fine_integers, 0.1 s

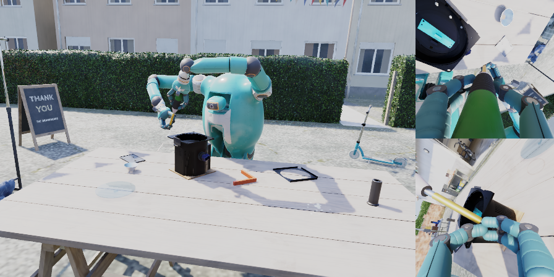R 422 -100 228, 31 83 -46, 38 -55 -75, 0, tips 0 -4 129, 12 4 131, -12 4 130. L 452 -28 361, -16 -50 -85, 54 -77 34, 26, tips 0 21 144, 12 -23 146, -12 -21 146. Base. Camera 1515 1065 587, -75 -61 -26, -64 77 3
42160,-10033,22816,-20825,-2331,-5725,0,0,-436,12893,1152,360,13063,-1151,373,13004,45190,-2787,36086,25571,7085,-4113,2600,0,2076,14419,1152,-2337,14577,-1151,-2131,14585,0,0,0

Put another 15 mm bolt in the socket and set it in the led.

42172,-9974,22868,-20821,-2331,-5726,0,0,-228,12773,1152,135,12864,-1151,168,12877,45007,-2744,36247,25909,3990,-3122,1130,0,73,13593,1151,-449,13890,-1152,-825,14172,-12,9,0
